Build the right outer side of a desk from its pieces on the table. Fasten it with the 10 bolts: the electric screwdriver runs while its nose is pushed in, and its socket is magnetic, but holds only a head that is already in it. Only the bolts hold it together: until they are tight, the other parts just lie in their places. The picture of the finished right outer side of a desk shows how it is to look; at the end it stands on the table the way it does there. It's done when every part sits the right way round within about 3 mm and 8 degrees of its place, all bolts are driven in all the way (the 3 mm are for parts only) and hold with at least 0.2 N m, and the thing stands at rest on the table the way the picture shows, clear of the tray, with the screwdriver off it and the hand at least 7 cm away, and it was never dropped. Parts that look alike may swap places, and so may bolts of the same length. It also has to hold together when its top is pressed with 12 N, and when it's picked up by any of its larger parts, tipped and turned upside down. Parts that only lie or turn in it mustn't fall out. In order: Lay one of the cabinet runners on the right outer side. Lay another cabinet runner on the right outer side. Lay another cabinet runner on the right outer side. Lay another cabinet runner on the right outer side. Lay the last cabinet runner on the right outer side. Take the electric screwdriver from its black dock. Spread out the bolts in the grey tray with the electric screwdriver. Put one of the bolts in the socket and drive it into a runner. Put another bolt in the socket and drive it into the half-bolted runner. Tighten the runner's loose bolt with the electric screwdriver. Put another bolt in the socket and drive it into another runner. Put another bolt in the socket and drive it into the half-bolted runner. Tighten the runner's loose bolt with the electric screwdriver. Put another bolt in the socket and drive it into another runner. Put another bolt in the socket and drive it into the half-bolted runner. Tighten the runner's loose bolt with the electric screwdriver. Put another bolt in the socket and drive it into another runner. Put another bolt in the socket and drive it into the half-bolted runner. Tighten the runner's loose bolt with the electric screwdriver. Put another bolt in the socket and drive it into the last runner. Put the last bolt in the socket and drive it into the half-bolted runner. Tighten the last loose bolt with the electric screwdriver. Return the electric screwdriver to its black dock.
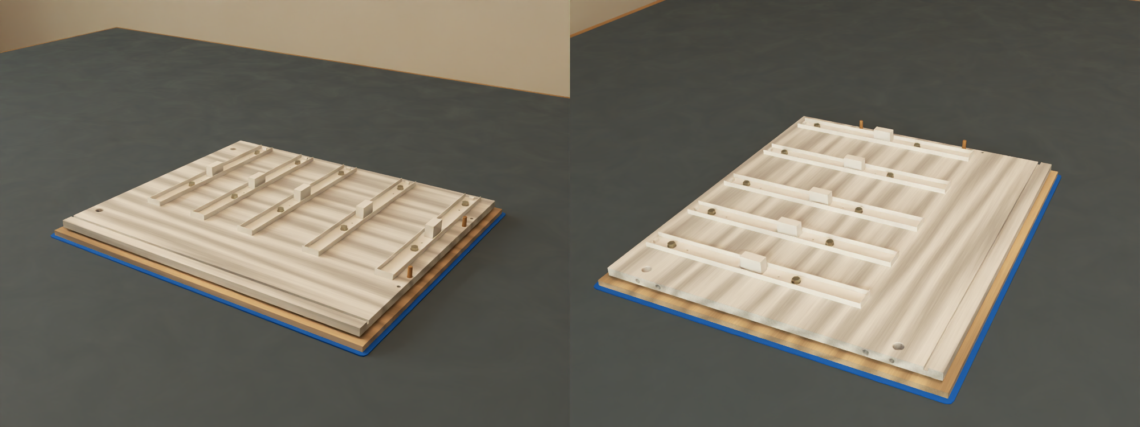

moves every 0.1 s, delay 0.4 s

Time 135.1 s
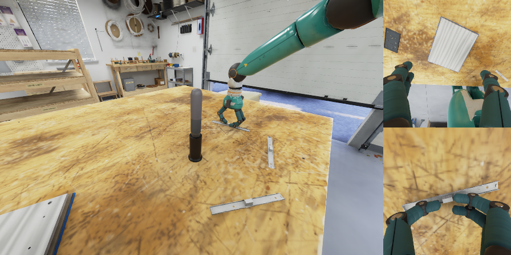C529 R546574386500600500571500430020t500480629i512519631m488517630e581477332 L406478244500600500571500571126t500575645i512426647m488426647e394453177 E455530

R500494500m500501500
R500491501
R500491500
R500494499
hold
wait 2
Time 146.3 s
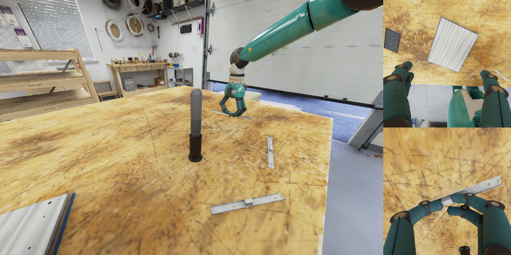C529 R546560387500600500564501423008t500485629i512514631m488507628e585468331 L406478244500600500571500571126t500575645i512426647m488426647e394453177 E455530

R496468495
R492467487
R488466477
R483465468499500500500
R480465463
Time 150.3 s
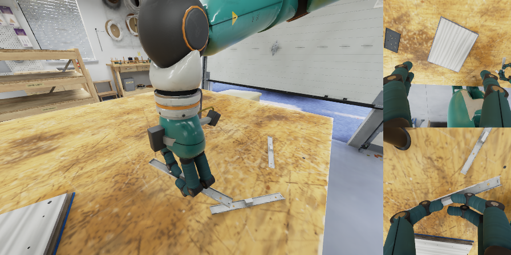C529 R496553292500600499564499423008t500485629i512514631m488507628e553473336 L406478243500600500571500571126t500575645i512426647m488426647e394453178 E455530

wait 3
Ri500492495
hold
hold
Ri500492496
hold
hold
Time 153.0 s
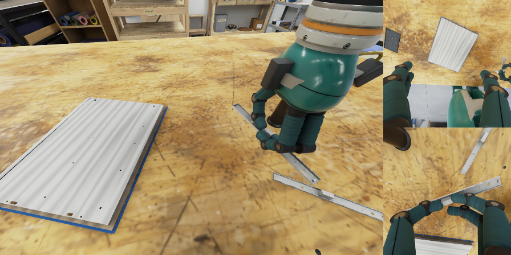C549 R538550287500600500510500400008t500485629i512514631m488507628e609469292 L436475299500600500598500518126t500575645i512426647m488426647e388449251 E493551

hold
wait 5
B500503500
B500507500
B500513500
B500519500
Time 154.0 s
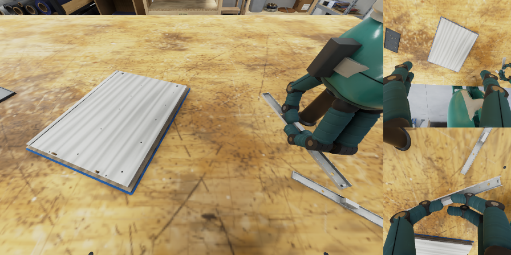C555 R542545281500600500491500400008t500485629i512514631m488507628e613464273 L444470311500600500600500500126t500575645i512426647m488426647e389445273 E500555

B500524500
B500528501
B500532501
B500534500
B500536500
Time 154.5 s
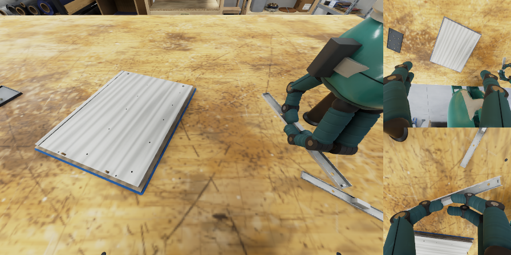C555 R540545280499600500492500400008t500485629i512514631m488507628e612464272 L442470310500600500600500500126t500575645i512426647m488426647e388444272 E500555

B500536501
B500536501
B500535500
B500533500
B500529500
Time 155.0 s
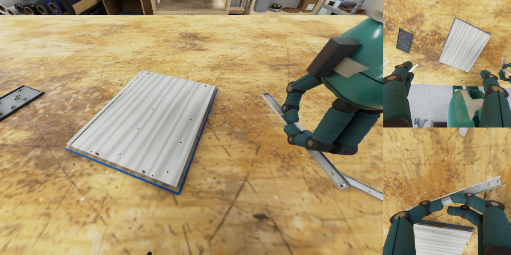C555 R541548278500600500491500400008t500485629i512514631m488507628e614467270 L443472309500600500600500500126t500575645i512426647m488426647e390447271 E500555

B500525500
B500521500
B500516501
B500511501
hold
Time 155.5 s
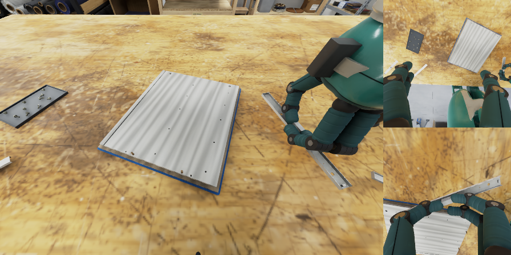C555 R536543282500600500491500400008t500485629i512514631m488507628e608462274 L437468312500600500600500500126t500575645i512426647m488426647e384443274 E500555

hold
hold
hold
hold
hold
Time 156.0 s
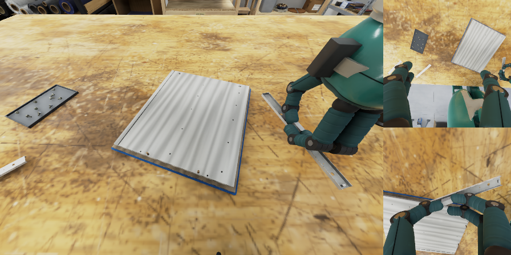C555 R540547283500600500491500400008t500485629i512514631m488507628e612466274 L442472313500600500600500499126t500575645i512426647m488426647e387446276 E500555

hold
hold
hold
hold
hold
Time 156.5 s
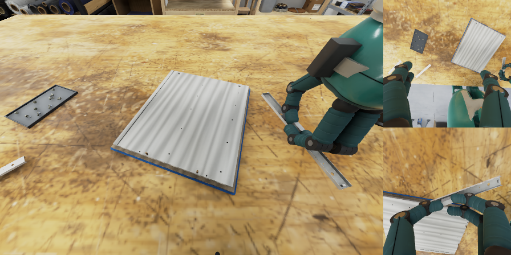C555 R540547283500600500491500400008t500485629i512514631m488507628e611466274 L442471313500600500600500499126t500575645i512426647m488426647e387446276 E500555

hold
hold
Rt500504499
hold
hold
Rt500504498
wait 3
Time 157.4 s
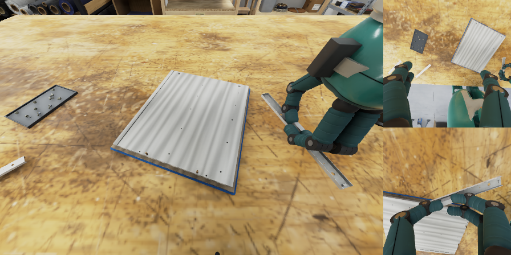C555 R540547283500600500491500400008t500485630i512514631m488507628e611466274 L442471313500600500600500499126t500575645i512426647m488426647e387446276 E500555

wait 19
Lt500498500i500502500m500502500
R499500502500499500500 L499502499t500498501i500502501m500502501
R498500504500497500500 L497505497500501500500t500489504i500508503m500508503e494498494
R494502512500493500500 L491514492500504500500t500480505i500515504m500515504e485496486
R489504522500488500500 L484522486500507500500t500472505i500522505m500522505e477494476
R485505531500483499500 L479532480500509500500i500517503m500517503e472493468
R482504538500480499500 L476536476500511500500t500482500i500515501m500515501
R481507538499479499500 L476541474499511500500t500492498i500507499m500507499e473505464
R481506539500479500500 L476541474500511500500t500490496i500509498m500509498
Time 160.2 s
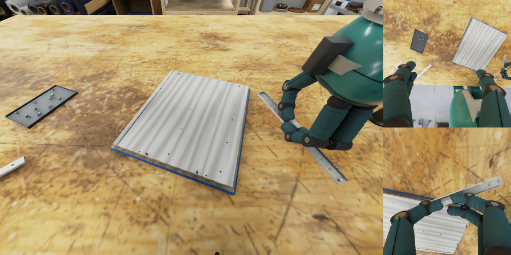C555 R539547285499600500496500400008t500485630i512514631m488507628e610466275 L441474312500600500600500497113t500564649i512434649m488434649e384445273 E500555

R482505538500479500500 L476540475500511500500t500494496i500506497m500506497
R482507537500479500500 L477542476499511500500t500487494i500512496m500512496
R481506539500478500500 L476540476500511499500t500487494i500514495m500514495
R481506539500478500500 L474540475500511500500t500513497i500495495m500495495
R481507535500479499500 L475540473500511500500t500517501i500490499m500490499
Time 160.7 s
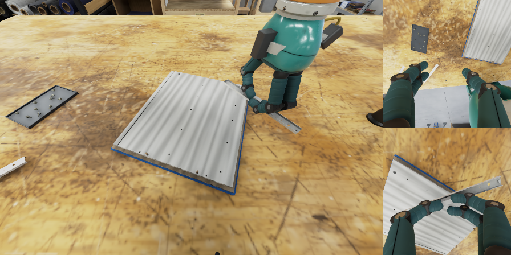C555 R530550304501600499531499405008t500485630i512514631m488507628e597468283 L429494299499600500598501478064t500538650i512456651m488456651e370446254 E500555

R481507533501480499500 L477539474500511500500t500508500i500495500m500495500
R485509527501484500500 L478539474500511500500t500489497i500508499m500508499
R490512520500489500500 L478539474500511500500t500478494i500517497m500517497
R495514511500494500500 L477540475500511500500t500482495i500514497m500514497
R498515504501497500500 L477540476500511500500t500487494i500511496m500511496
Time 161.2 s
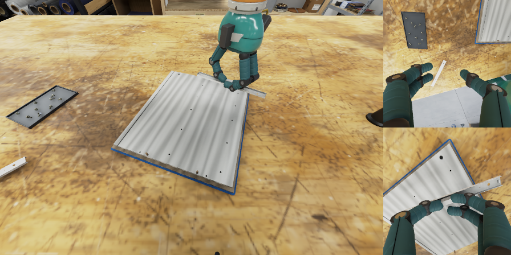C555 R520554324502600498565497424008t500485630i512514631m488507628e580472290 L415516286500600500591500458059t500538645i512462645m488462645e362446236 E500555

R499514500 L477541477500511500500t500497497i500503497m500503497
R499511499 L476542478500510500500t500498497i500503497m500503497
R499507500 L477541480500510500500t500503500i500499499m500499499
R499504500t500505497 L479537482500509500500t500498498i500502498m500502498
L487530488500506501500
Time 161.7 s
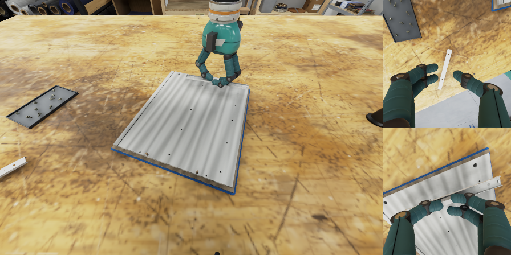C555 R515561333503600498578497437008t500485630i512514631m488507628e569477292 L403538272500600500580500440024t500518639i512477642m488477642e360444224 E500555

L495523494t500497497
L500517498t500496496i500510489m500510489e499510508
Re501499502 L501514498500500500500t500494489i500510486m500510486
L501510500t500497489i500505490m500505490
Rt500505498 L499503502
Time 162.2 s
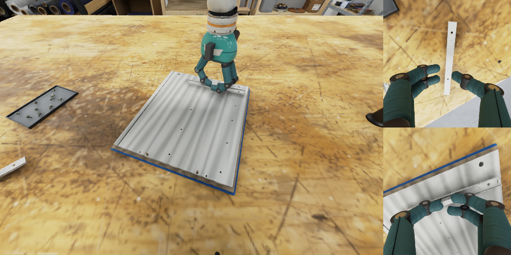C555 R515564333503600499578497438008t500485630i512514631m488507628e568479292 L392558263500600499569500428019t500516635i512480639m488480639e359448222 E500555

L500504499t500507506i500496505m500496505
Lt500512506i500489505m500489505
Lt500511506
Lt500507502
hold
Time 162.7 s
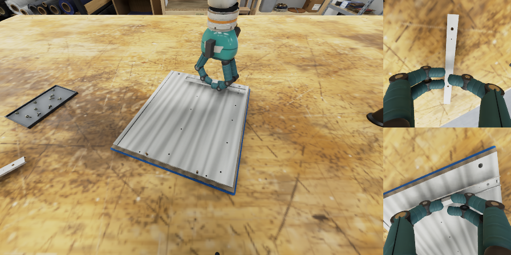C555 R515564333503600499578497438008t500486630i512514631m488507628e569478292 L392565262499600500569500428004t500510622i512489626m488489626e358452224 E500555

Lt500501500
hold
hold
hold
hold
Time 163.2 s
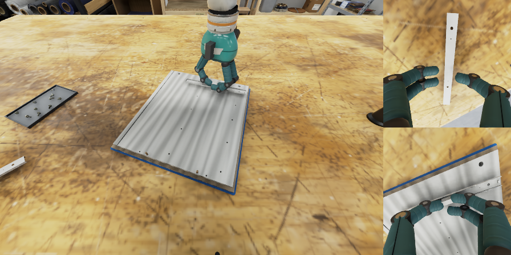C555 R515564333503600499578497438008t500486630i512514631m488507628e569479292 L392565262499600500569500428028t500523630i512478631m488478631e358452224 E500555

hold
hold
hold
hold
hold
hold
hold
hold
hold
hold
Rt500505497
Ri500492496
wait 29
Ri500492497
hold
hold
Rt500506497m500499500
Ri500491496
hold
Rt500505497i500491495
hold
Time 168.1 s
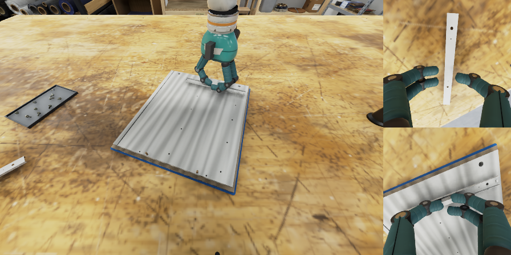C555 R515564333503600499578497438008t500486630i512514632m488507628e569479292 L392565262499600500569500428028t500523630i512478631m488478631e358452224 E500555

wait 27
Ri500490494
hold
hold
hold
R500501500
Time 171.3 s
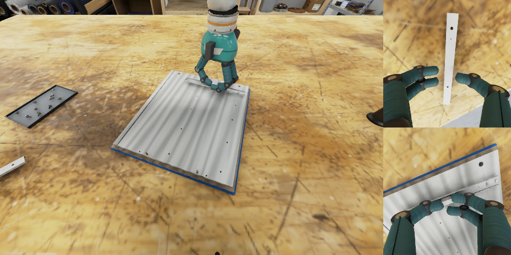C555 R515564333503600499578497438007t500486630i512514632m488506628e569479292 L392565262499600500569500428028t500523630i512478631m488478631e358452224 E500555

R500501501
R500502501500500501500
R500502501
R500502501500499501500
R499501501500499501500
Ri500491495
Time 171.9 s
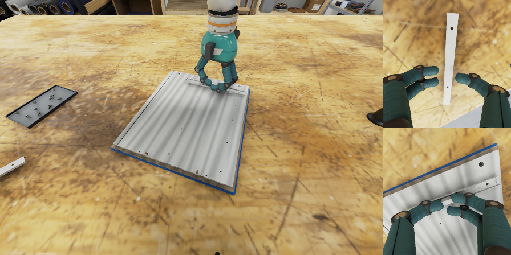C555 R515564333503600499578497438007t500486630i512514632m488506628e569479292 L392565262499600500569500428028t500523630i512478631m488478631e358452224 E500555

Rt500506497i500492497 L501502500
R500501500 L501506500
L501509500
R500502500 L501509500
Rt500503498i500496498 L500507500
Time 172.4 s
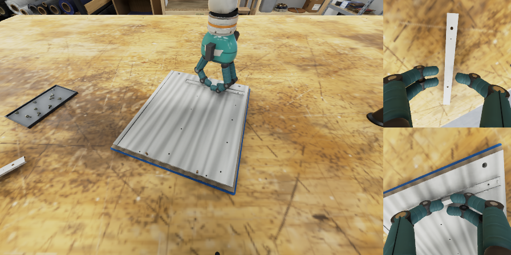C555 R514565334501600499579498438007t500486630i512513631m488506628e569479292 L392565262499600500569500428028t500523630i512478631m488478631e358452224 E500555

Rt500499500i500499500 L500505500
Rt500498500i500502500m500502500 L500503501
R501500500t500497500i500503500m500503500 L499502502
R501497500t500495500i500505500m500505500 L497500503
R500494500t500493500i500507500m500510501 L497499503
